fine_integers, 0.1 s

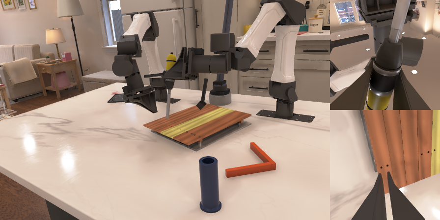R 376 -74 79, 7 33 -94, 20 92 34, 8. L 379 12 209, 21 -98 3, 93 21 32, 32. Camera 1110 585 411, -73 -60 -32, -61 79 -10
37593,-7381,7911,3203,30437,5281,824,37858,1222,20861,11951,10702,-8164,3157

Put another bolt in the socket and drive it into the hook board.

36897,-12087,7641,4912,30189,4936,824,35315,-2484,20312,13195,9323,-7857,2647
